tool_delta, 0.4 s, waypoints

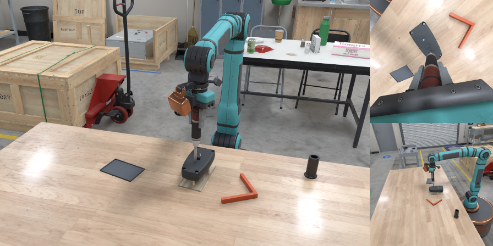R 47 541 1097, -1 100 1, 75 1 -66, 33. Camera 787, 1 44 90, 100 -1 0

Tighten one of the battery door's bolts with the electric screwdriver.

R501498496499499500467
